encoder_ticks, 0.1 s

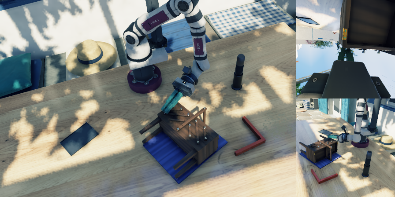R joints -50 47 128 -102 94 -33, 324 28 141, 55 -81 -22, 83 56 -1, 6. Camera 971 -83 947, -67 5 -74, 24 96 -14
1482,2588,3501,892,3115,1667,6

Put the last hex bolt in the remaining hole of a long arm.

1483,2592,3500,891,3114,1670,0
